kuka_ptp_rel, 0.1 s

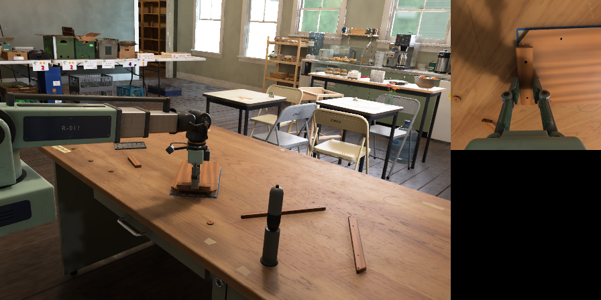R joints 3 84 75 87 0 -84 44, 669 -27 49, 1 0 -100, 72 69 0, 24. Torso joints 610. Base. Camera -144 -962 578, 68 67 -31, 71 -70 6

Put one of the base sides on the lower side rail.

PTP_REL {A1 0.04, A2 -0.16, A3 0.2, A4 0.2, A5 0.00, A6 0.16, A7 -0.04}
GRIP(0.4)
